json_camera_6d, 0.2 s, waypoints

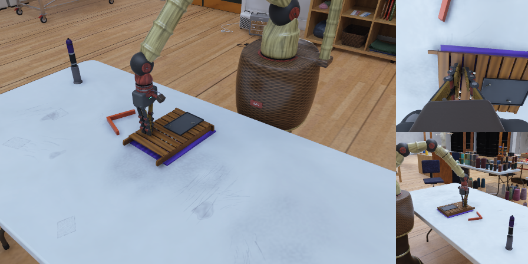R -198 -14 1357, 0 82 58, 56 -48 68, 13. Base. Camera 828, 0 -82 -58
{"arm": {"position": [-0.198, -0.014, 1.357], "rotation": [-0.830, -0.323, 0.455, 0.558, -0.477, 0.679], "gripper": 0.013}, "base": [0.000, 0.000, 0.000]}

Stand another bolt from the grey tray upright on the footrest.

{"arm": {"position": [-0.198, -0.014, 1.357], "rotation": [-0.830, -0.324, 0.455, 0.558, -0.478, 0.678], "gripper": 0.008}, "base": [0.000, 0.000, 0.000]}
